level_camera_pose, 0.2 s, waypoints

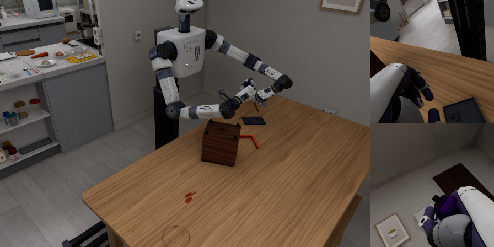R 373 651 1493, 34 -20 92, 75 -54 -39, 0, tips 35 65 102, 20 38 68, 6 36 68, -9 32 64, -21 30 62. L 506 903 1726, -14 96 25, 98 9 19, 4, tips 18 -33 106, 18 -61 108, 6 -44 74, -10 -40 66, -21 -39 59. Base. Camera 1065, 1 53 85, 100 -2 0
R593663623534480592575446461000t500500500i500500500m500500500r500500500l500500500 L627726681486596525598509519004t500500500i500500500m500500500r500500500l500500500 B500500500

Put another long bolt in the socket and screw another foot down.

R593663623534481592575446462000t499502499i502509489m500509490r498512489l500509485 L628730684493596526599509493005l500500499
